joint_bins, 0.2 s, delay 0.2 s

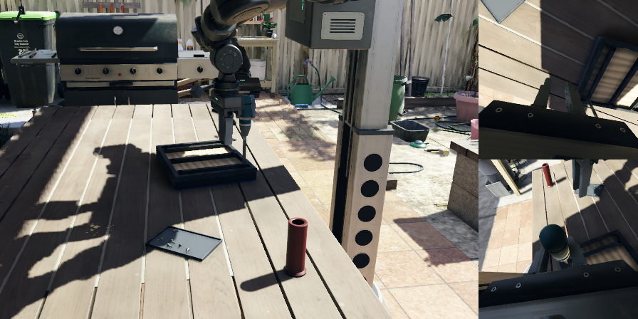R joints 60 17 -101 120 -28 -30 -112, 296 107 203, -5 77 -64, 100 7 0, 36. L joints 85 44 -113 129 -71 -19 7, 368 281 181, 0 0 -100, 25 -97 0, 28. Torso joints 856. Base. Camera 453 1439 543, -10 -93 -34, -99 10 2

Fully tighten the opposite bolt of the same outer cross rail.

122 129 127 122 133 128 119 1 128 128 128 128 128 128 128 66 128 128 128 128
